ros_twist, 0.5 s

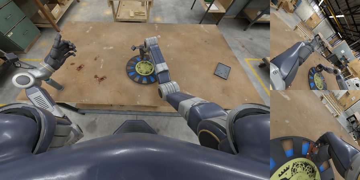R 694 -55 786, 2 0 -100, 98 20 2, 13, tips 15 27 124, 15 67 125, 6 44 67, -10 41 59, -22 40 54. L 473 301 1034, 33 -94 -3, -94 -33 -5, 0, tips 64 -96 80, 23 -80 104, 5 -84 111, -13 -78 105, -32 -69 91. Base. Head 0 64. Camera 96 1 1351, 44 0 -90, 0 -100 0

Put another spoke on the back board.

right_twist: {linear: {x: 0.000, y: 0.001, z: 0.008}, angular: {x: 0.00, y: 0.00, z: 0.00}}
right_gripper: {position: 0.014}
right_thumb: {thumb_x: 0.000, thumb_y: 0.000, thumb_z: 0.000}
right_index: {index_x: 0.000, index_y: 0.000, index_z: 0.000}
right_middle: {middle_x: 0.000, middle_y: -0.004, middle_z: 0.009}
right_ring: {ring_x: 0.000, ring_y: 0.001, ring_z: 0.011}
right_little: {little_x: 0.000, little_y: -0.001, little_z: 0.006}
left_twist: {linear: {x: 0.000, y: 0.000, z: 0.000}, angular: {x: 0.00, y: 0.00, z: 0.00}}
left_gripper: {position: 0.000}
left_thumb: {thumb_x: 0.000, thumb_y: 0.000, thumb_z: 0.000}
left_index: {index_x: 0.000, index_y: 0.000, index_z: 0.000}
left_middle: {middle_x: 0.000, middle_y: 0.000, middle_z: 0.000}
left_ring: {ring_x: 0.000, ring_y: 0.000, ring_z: 0.000}
left_little: {little_x: 0.000, little_y: 0.000, little_z: 0.000}
cmd_vel: {linear: {x: 0.000, y: 0.000}, angular: {z: 0.000}}
head: {pan: 0.00, tilt: 0.00}
